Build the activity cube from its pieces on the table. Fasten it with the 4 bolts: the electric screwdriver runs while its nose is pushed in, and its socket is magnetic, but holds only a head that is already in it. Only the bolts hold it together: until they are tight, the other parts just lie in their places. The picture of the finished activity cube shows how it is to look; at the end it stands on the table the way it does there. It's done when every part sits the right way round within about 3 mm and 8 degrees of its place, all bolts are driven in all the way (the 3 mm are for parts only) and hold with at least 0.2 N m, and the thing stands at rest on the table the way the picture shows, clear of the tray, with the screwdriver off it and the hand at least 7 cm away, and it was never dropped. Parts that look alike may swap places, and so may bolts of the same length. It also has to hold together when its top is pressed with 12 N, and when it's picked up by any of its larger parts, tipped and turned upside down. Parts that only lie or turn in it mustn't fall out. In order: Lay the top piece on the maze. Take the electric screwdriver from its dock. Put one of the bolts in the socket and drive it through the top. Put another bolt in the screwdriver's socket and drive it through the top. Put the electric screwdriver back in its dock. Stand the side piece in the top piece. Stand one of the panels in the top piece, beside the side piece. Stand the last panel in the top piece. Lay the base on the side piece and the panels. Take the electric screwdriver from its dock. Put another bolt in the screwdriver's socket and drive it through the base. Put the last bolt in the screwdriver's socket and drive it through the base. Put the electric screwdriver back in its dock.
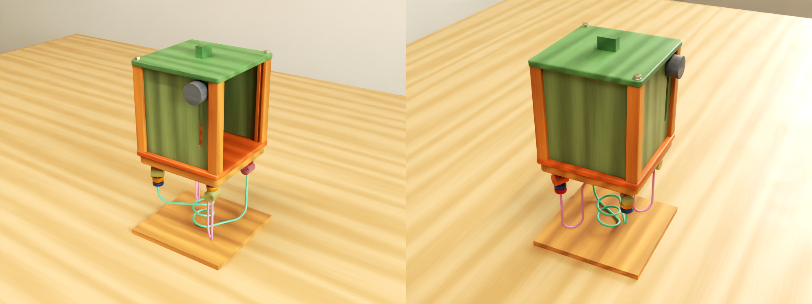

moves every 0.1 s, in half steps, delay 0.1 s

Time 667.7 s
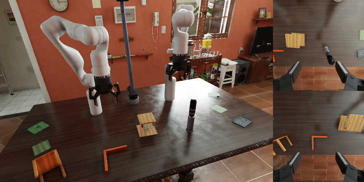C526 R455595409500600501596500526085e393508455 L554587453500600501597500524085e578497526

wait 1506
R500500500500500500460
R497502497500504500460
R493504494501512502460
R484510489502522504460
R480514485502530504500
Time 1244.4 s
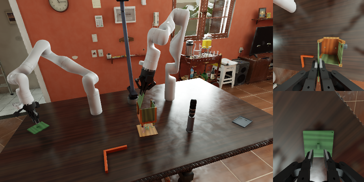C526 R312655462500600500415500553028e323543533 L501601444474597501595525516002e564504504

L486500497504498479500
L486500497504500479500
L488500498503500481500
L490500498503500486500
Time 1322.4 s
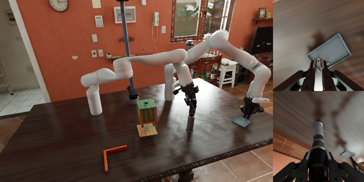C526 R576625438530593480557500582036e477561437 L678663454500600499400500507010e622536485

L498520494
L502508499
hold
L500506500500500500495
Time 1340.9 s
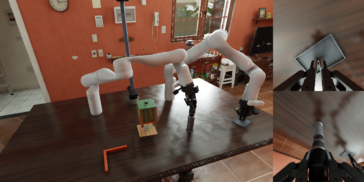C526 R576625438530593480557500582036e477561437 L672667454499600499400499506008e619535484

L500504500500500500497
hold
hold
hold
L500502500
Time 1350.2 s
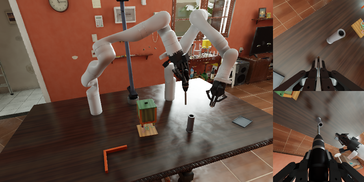C526 R556576433542590487564481575036e453537434 L608630449466589471415484549002e598504516

R410448478522512481500e380494454 L399464489479516511500
R413448477522512481500 L398464490476516510500
R415454476521510484500 L399464489476516510500
R422458477520508487500 L399464489476516510500
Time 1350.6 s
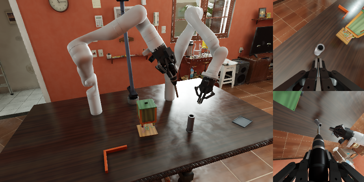C526 R537566428553585495566462565036e427535424 L586622447456581462422487562002e592500524

R440468482516506491500e433512481 L399464489475516509500
R461478486510504493500 L399464489475514509500
R482490495 L399462487475514509500
L402460486477512508500
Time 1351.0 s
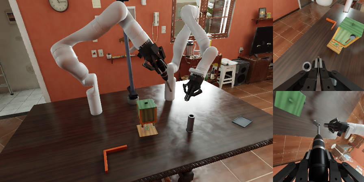C526 R525559424559581501566451557036e412537421 L565614446447571454431494572002e587498529

L419462485481510506500
L442462486486506504500
R500498500 L464466487493504503500
L480470489
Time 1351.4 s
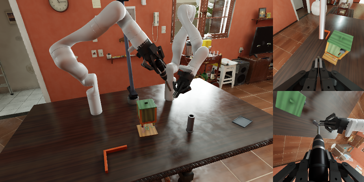C526 R524559424559580502566450557036e411537420 L548606443440563450436501577002e583496533

hold
hold
hold
L502500499
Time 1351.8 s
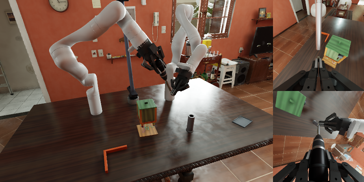C526 R524559424559580502566450557036e411537420 L545602442440562449437502577002e581496534

hold
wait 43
L500498500
L497492497499500503500
L494486496497500503500
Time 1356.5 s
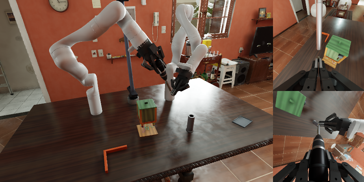C526 R524559424559580502566450557036e411537420 L546602442439561449437501577002e581496534

L494486496
L494488496
L494490496
L495490498
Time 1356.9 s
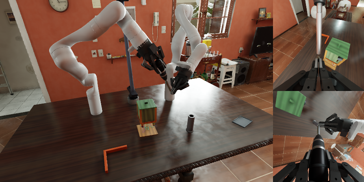C526 R524559424559580502566450557036e411537420 L544599441439560449437501577002e580496535

L497490497
L497490497
L497492497
L497492497
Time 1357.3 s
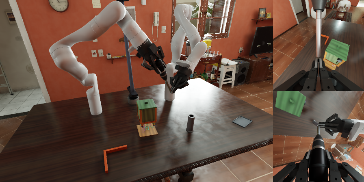C526 R524559424559580502566450557036e411537420 L543597440439560449437501577002e579495536

hold
hold
hold
hold
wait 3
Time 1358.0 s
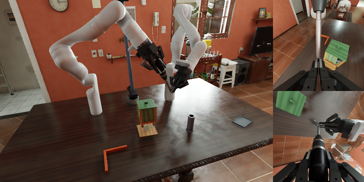C526 R524559424559580502566450557036e411537421 L543597440439560449437501577002e578495537

R500500500502500499500
hold
hold
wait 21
R501500502503506501500
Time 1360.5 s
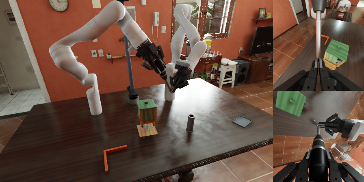C526 R524559424560580502566450556036e411537420 L543597440439560449437501577002e578495537

R500502500509522507500 L499496498
R500502500517536514500
R502502499519544518500
R501502502519546518500
